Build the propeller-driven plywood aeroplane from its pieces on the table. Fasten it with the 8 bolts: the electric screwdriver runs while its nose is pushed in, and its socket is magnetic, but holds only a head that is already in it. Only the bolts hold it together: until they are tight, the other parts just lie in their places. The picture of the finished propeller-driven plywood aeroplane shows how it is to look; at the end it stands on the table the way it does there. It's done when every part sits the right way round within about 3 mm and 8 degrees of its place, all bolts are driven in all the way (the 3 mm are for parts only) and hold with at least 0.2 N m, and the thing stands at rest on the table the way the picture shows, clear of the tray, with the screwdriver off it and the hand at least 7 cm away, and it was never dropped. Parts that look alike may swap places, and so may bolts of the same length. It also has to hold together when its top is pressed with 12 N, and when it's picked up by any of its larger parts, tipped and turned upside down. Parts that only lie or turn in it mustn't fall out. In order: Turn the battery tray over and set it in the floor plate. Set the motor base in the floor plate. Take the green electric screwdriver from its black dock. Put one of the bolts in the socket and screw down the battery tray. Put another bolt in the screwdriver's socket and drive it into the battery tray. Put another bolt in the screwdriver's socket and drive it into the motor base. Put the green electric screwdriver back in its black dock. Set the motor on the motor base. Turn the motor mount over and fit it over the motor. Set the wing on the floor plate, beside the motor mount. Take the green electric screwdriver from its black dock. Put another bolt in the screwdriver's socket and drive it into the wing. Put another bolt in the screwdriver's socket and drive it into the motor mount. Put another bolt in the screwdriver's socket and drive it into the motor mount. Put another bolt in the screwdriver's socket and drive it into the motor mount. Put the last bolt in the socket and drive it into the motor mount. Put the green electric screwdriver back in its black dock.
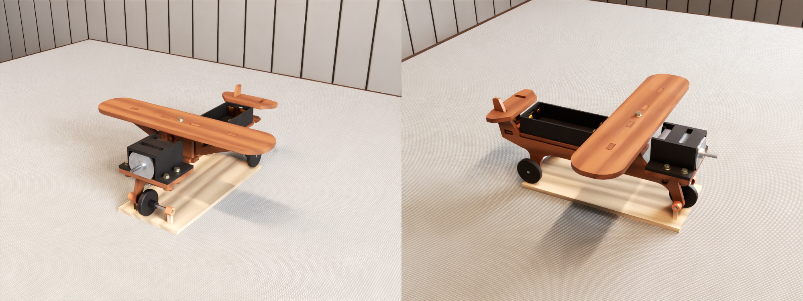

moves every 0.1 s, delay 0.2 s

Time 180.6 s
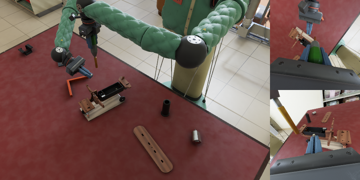C548 R444726487583529452450499413003e414684636 L447682494501600502549498587033e551631424

R495500524497501493500 L490503507
R497499516498500496500 L498503502
R500498508
hold
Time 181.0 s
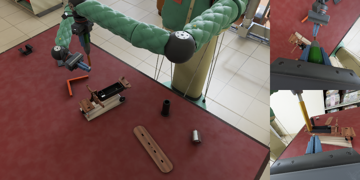C548 R440727497585517450449499414003e416684644 L441683498501600501549498587033e546631428

hold
L501498501
hold
R501499500
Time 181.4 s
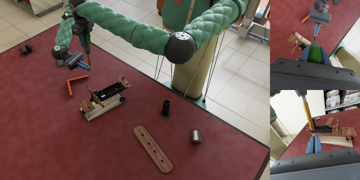C548 R440727498585516450449499414003e416684646 L441684498500600502549498587033e546632428

hold
hold
hold
hold
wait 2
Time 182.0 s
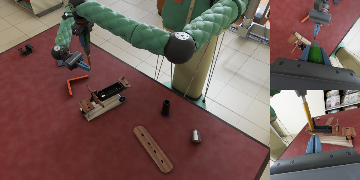C548 R440727498585516450449499414003e416684646 L441684498500600501549499587033e546632428

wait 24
R503497500499500500500
R505496499499500499500
R506495498
R506494498
R504494499499500500500
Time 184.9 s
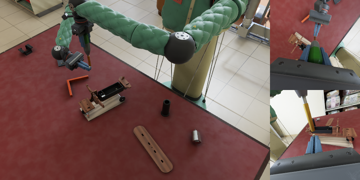C548 R441726498585515450449499414003e417684646 L441684498500600501549499587033e546632428

R502495499
hold
R501497500
hold
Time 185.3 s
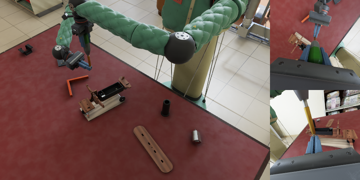C548 R442725497585514450449498414003e417684646 L441684498500600501549499587033e546632428

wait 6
R502497499
R502496499
R501496500
hold
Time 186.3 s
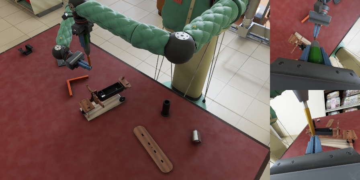C548 R442724497585514450449498414003e416684645 L441684498500600501549498587033e546632428

R502498501
R501498501
R500497500
R500497499
